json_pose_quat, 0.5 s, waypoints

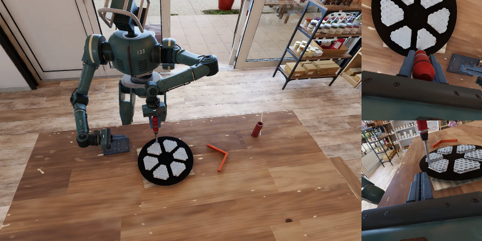R 472 -12 101, -24 96 -14, 97 24 0, 2. L 457 165 200, 26 5 -96, 24 -97 1, 30. Base. Camera 1100 282 983, -66 1 -75, -2 100 4
{"right": {"position": [0.472, -0.012, 0.101], "rotation": [0.517, -0.466, -0.593, -0.406], "gripper": 0.002}, "left": {"position": [0.457, 0.165, 0.200], "rotation": [0.012, -0.984, -0.119, -0.132], "gripper": 0.030}, "base": [0.000, 0.000, 0.000]}

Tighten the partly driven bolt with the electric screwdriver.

{"right": {"rotation": [0.517, -0.466, -0.593, -0.405], "gripper": 0.000}, "left": {"position": [0.456, 0.166, 0.196], "rotation": [0.015, -0.984, -0.119, -0.129], "gripper": 0.000}}
